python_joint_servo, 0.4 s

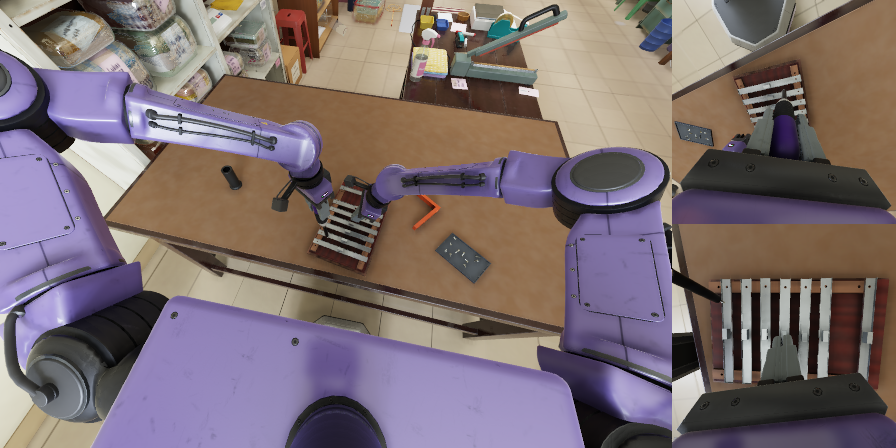R joints 102 14 49 90 -50 -40 156, 490 17 77, 0 36 -93, 100 -1 0, 1. L joints 126 40 51 121 -51 -69 50, 413 114 212, 1 -12 -99, 59 80 -9, 31. Torso joints 772. Base. Camera 114 13 709, 47 9 -88, 19 -98 0
right.servo_j([1.783, 0.244, 0.851, 1.568, -0.874, -0.691, 2.725])
right.gripper.move(0.001)
left.servo_j([2.207, 0.692, 0.885, 2.120, -0.883, -1.197, 0.867])
left.gripper.move(0.031)
torso.move(0.772)
base.move(0.000, 0.000, 0.000)

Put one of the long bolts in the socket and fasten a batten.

right.servo_j([1.798, 0.142, 0.826, 1.514, -0.818, -0.682, 2.733])
right.gripper.move(0.006)
left.servo_j([2.264, 0.657, 0.830, 2.182, -0.905, -1.242, 0.952])
left.gripper.move(0.021)
torso.move(0.767)
